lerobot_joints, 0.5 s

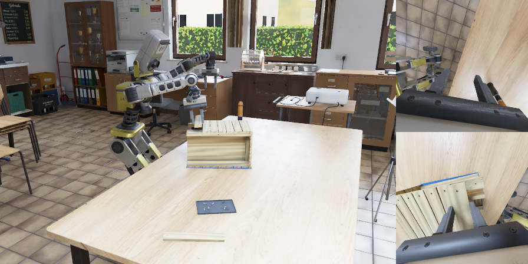R joints 120 69 -106 80 -82 95 92, 472 -452 228, 15 3 -99, -98 -16 -15, 36. L joints 123 50 -97 95 -68 105 126, 429 250 289, 1 -1 -100, 98 -18 1, 58. Torso joints 311. Base. Camera 768 -2037 662, -18 94 -29, 98 18 0
{"right_j1.pos": 120.1, "right_j2.pos": 68.6, "right_j3.pos": -106.3, "right_j4.pos": 80.3, "right_j5.pos": -81.5, "right_j6.pos": 94.9, "right_j7.pos": 91.9, "right_grip.pos": 32, "left_j1.pos": 122.5, "left_j2.pos": 50.1, "left_j3.pos": -97.5, "left_j4.pos": 94.9, "left_j5.pos": -67.5, "left_j6.pos": 105.1, "left_j7.pos": 126.3, "left_grip.pos": 53, "t1.pos": 311.3, "forward.pos": 0.0, "left.pos": 0.0, "turn_left.pos": 0.0}

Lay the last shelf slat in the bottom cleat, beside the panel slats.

{"right_j1.pos": 118.5, "right_j2.pos": 69.4, "right_j3.pos": -106.6, "right_j4.pos": 81.5, "right_j5.pos": -82.0, "right_j6.pos": 92.8, "right_j7.pos": 92.2, "right_grip.pos": 0, "left_j1.pos": 122.5, "left_j2.pos": 50.2, "left_j3.pos": -97.5, "left_j4.pos": 95.0, "left_j5.pos": -67.5, "left_j6.pos": 105.1, "left_j7.pos": 126.3, "left_grip.pos": 53, "t1.pos": 311.3, "forward.pos": 0.2, "left.pos": 0.1, "turn_left.pos": 0.0}
